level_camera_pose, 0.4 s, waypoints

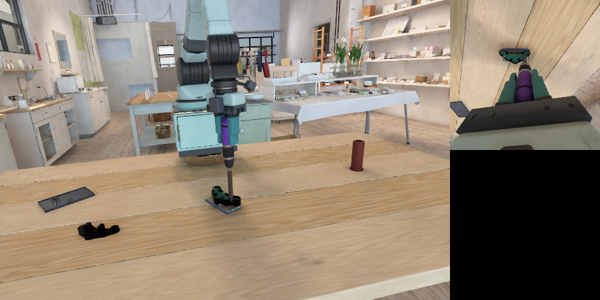R -2 184 698, 1 100 0, 75 0 -66, 30. Camera 392, -2 29 96, 100 6 0
R499546424501600500575500434030

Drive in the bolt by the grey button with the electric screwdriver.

R496543430501600500573500432020
